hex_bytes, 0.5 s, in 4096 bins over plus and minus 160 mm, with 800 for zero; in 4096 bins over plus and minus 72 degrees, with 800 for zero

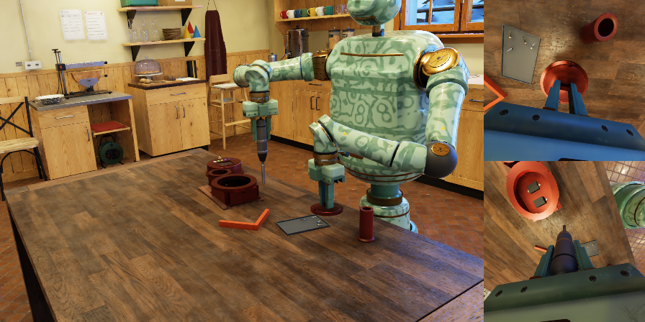R 46 353 1453, 0 100 0, 97 0 24, 36. L 215 489 1168, 2 100 -1, 43 -1 -91, 17. Base. Camera 615, -2 29 96, 100 6 0

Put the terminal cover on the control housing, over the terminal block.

800800800800800800C45800800800800800800FEE8005A3802
